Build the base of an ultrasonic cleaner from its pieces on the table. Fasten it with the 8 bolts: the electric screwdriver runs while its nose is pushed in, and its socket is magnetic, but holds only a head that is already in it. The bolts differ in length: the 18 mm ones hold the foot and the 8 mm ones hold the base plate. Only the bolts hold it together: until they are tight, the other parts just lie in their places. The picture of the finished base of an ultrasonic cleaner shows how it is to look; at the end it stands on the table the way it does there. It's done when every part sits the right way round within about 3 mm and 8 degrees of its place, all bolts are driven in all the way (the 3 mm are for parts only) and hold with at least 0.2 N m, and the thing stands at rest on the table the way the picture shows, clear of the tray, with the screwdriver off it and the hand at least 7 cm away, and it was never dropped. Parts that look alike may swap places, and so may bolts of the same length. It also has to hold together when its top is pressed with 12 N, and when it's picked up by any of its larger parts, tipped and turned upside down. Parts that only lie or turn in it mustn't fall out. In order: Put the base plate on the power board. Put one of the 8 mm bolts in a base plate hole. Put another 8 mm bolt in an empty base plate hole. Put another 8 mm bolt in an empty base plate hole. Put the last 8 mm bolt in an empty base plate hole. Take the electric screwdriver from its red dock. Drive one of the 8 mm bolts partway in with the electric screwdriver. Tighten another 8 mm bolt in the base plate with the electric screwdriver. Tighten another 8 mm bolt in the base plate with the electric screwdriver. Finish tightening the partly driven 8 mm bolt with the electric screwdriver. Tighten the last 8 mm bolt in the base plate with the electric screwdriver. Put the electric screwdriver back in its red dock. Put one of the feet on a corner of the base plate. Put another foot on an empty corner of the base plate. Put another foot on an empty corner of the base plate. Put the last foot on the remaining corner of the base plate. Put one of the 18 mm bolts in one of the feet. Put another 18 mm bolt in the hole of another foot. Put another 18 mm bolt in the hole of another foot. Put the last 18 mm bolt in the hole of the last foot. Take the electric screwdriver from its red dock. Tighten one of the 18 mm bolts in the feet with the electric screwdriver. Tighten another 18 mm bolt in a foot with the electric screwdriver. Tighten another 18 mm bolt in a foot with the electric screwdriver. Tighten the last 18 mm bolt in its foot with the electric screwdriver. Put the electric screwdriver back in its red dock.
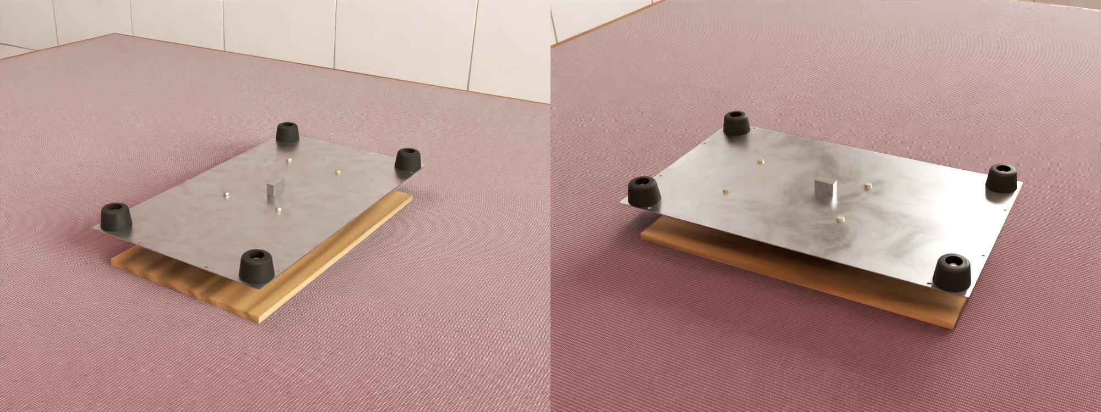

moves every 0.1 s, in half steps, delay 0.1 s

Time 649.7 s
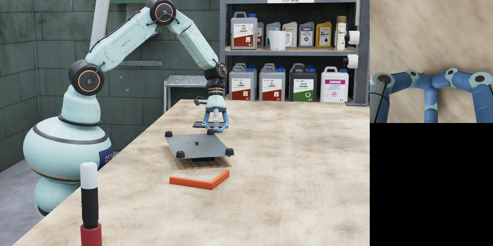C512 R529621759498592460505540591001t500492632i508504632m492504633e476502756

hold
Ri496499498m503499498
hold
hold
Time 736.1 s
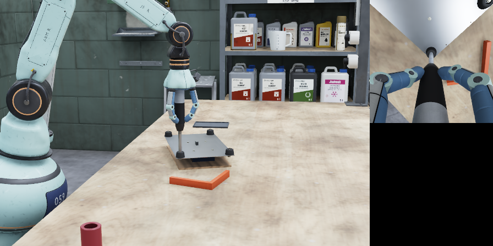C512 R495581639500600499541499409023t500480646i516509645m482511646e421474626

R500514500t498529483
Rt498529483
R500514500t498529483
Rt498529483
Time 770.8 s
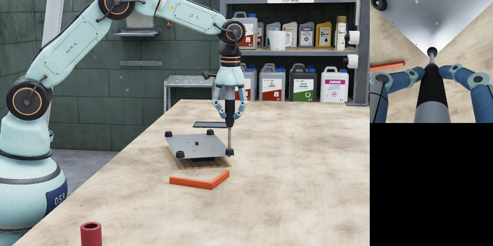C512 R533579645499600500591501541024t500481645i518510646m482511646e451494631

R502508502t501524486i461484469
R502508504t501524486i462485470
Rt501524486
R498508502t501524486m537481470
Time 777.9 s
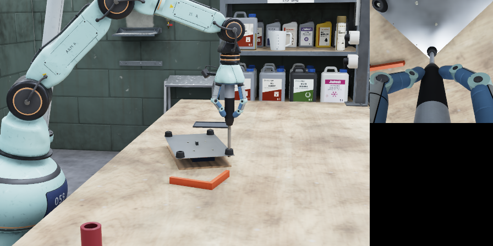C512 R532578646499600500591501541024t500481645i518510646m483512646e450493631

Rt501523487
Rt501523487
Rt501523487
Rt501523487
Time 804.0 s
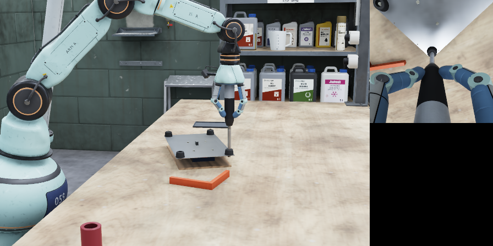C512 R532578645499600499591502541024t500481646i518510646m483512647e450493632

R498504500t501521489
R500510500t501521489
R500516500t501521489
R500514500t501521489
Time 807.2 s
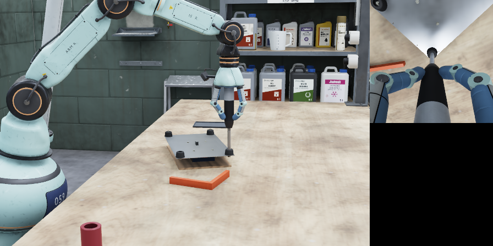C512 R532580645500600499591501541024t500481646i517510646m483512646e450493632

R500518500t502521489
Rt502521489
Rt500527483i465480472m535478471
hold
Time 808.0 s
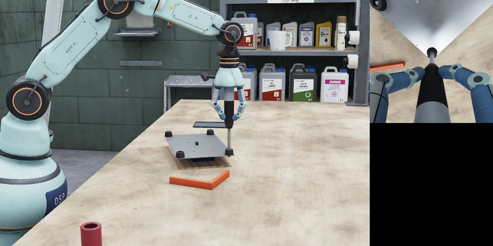C512 R532581645500600499591501541024t500482645i518509646m483511646e450494632

R500518500m535478472
hold
hold
hold
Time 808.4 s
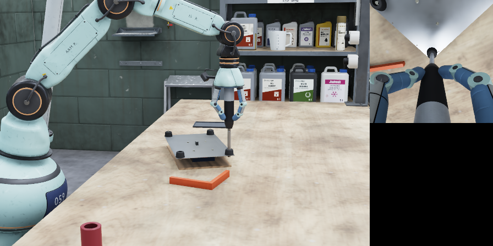C512 R532581645500600499591501541024t500481645i518509646m482511646e450494631

hold
hold
R500518500
hold
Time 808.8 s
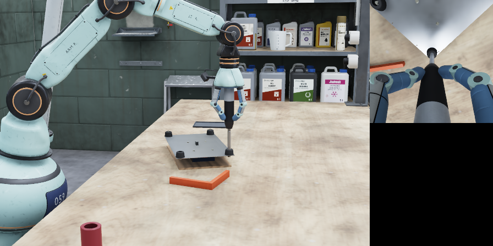C512 R532581645500600499591501541024t500481645i518509646m482511646e450494632

hold
R500518500
hold
R500518500
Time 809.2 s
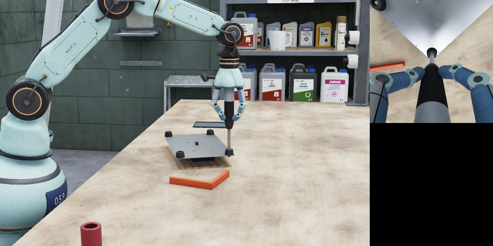C512 R532581645500600499591501541024t500481645i518509646m482511646e450494631

hold
R500518500
R500520500
hold
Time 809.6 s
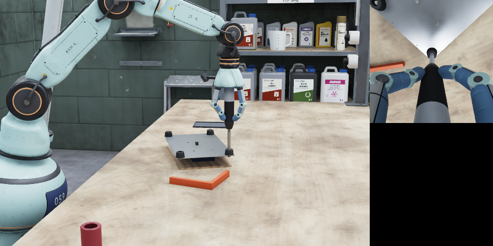C512 R532581645500600499591501541024t500481645i518509646m482511646e450494632

hold
hold
hold
R498520504
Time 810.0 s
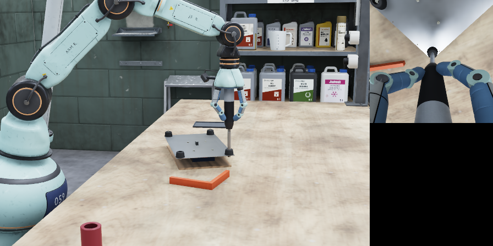C512 R532581645500600498591501541024t500482645i522503646m488516646e450494632

R498520504500502502500m530474473
hold
R500522502
hold
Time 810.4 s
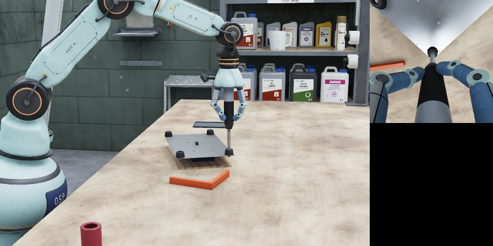C512 R532581645500600498591501541024t500482645i521504646m487515646e450494632

hold
hold
hold
R500522502
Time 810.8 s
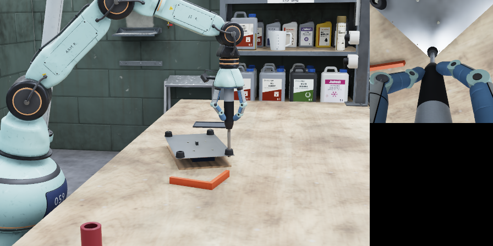C512 R532581645500600498591501541024t500482645i521504646m487515646e450494632

hold
hold
hold
hold
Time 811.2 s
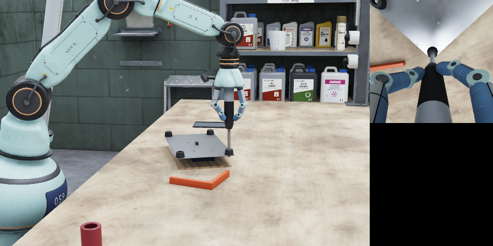C512 R532581645500600498591501541024t500482645i521504646m487515646e450494632

hold
hold
hold
hold
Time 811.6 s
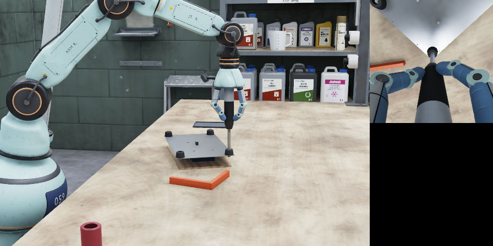C512 R532581645500600498591501541024t500482645i521504646m487515646e450494632

hold
R500524502t500522488i468487480m526480480
Rt500509496i486495494m511491494
Rt500499500i501500500m499500500
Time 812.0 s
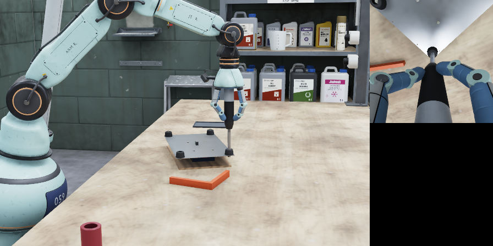C512 R532581645500600498591501541025t500481645i522504646m487515646e451494632

Rt500497500i502502500m498501500
Rt500496500i503502500m497502500
hold
R500524500m498501500
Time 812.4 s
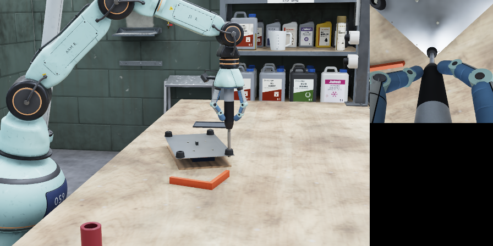C512 R532581645500600498591501541031t500477646i524505646m484517646e451494632

Rt500501500i501501500m498501500
Rt500499500i499504500m496498500
Rt500498501i498505501m496497501
Rt500502501i493504500m500492500
Rm502494500
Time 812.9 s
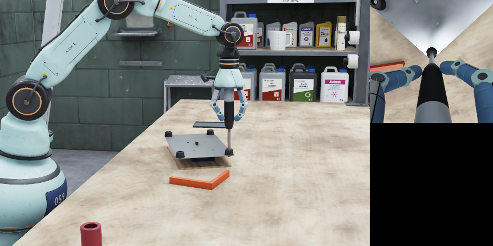C512 R532581645500600499591501541034t500476646i524510647m480515646e451494632

Rt500504500i494500500
Rt500505500i500501500m500499500
Rt500504499i494498498m505497498
Rt500515493i480489489m519488489
Rt500525485i468482478m531481478
Rt500528482i464480472m535479472
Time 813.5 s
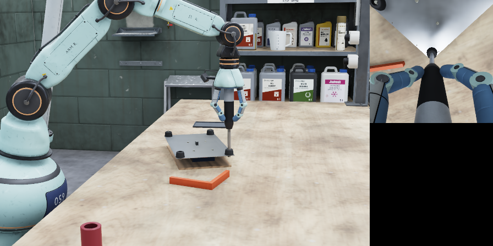C512 R532581645500600499591501541025t500481646i519510646m482511646e451494632

Ri465481473m534480473
hold
hold
hold
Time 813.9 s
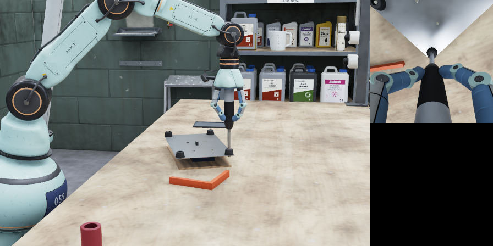C512 R532581645500600499591501541024t500481646i519510646m483510646e451494632

hold
R500516500
R500510500
R500504500
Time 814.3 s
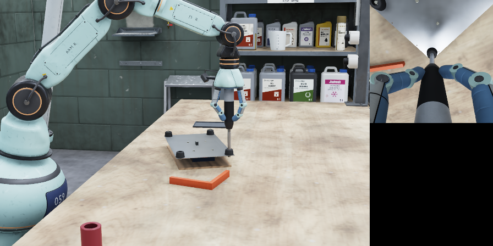C512 R532581645499600498591501541024t500481646i519510646m483510646e451494632

R500500498
R498500498
R498498500
R500496500
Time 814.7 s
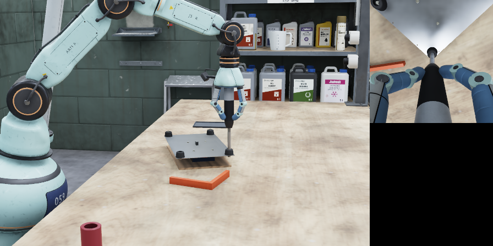C512 R532580645499600499591501541024t500482646i519510646m483511646e450493632

R500496500
hold
R498494498
R498490498
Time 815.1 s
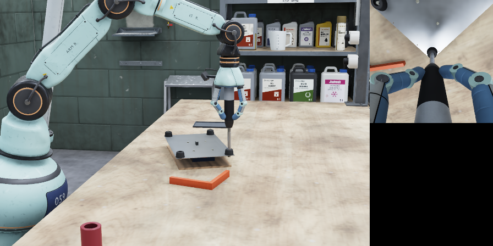C512 R532580645499600498591501541024t500482646i519510646m483511646e450493632

R498490500
hold
R500498500
hold
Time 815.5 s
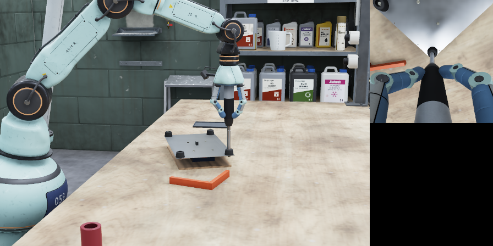C512 R532579645499600498591501541024t500481646i519510646m483510646e450493632

hold
hold
hold
hold
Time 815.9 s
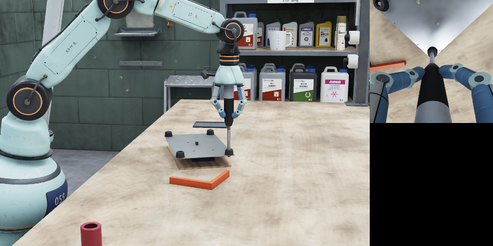C512 R532579645499600498591501541024t500481646i519510646m483510646e450493632

hold
hold
hold
hold
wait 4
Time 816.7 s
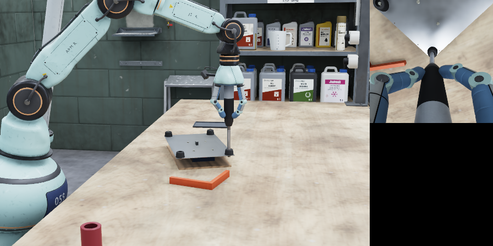C512 R532579645499600498591501541024t500481646i519510646m483510646e450493632

hold
hold
hold
hold
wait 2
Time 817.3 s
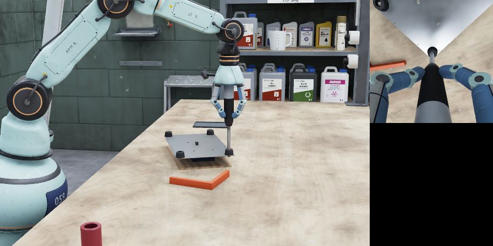C512 R532579645499600498591501541024t500481646i519510646m483510646e450493632

hold
hold
hold
hold
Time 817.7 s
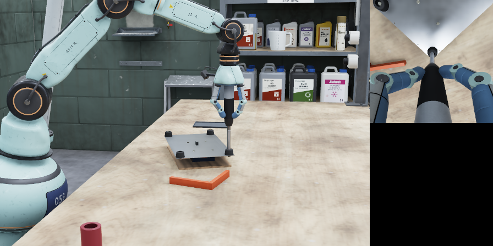C512 R532579645499600498591501541024t500481646i519510646m483510646e450493632

hold
hold
hold
hold
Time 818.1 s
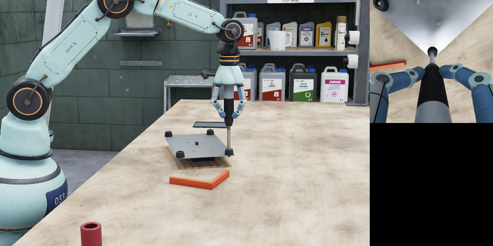C512 R532579645499600498591501541024t500481646i519510646m483510646e450493632

hold
hold
hold
hold
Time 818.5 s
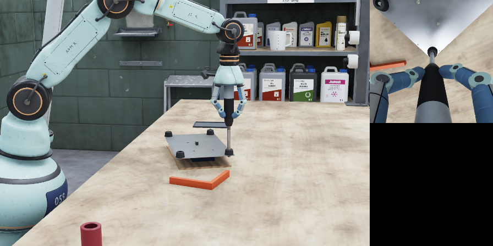C512 R532579645499600498591501541024t500481646i519510646m483510646e450493632

hold
R500492500
R500486504500498500500
R499478512500492500500
R497474526500484500500
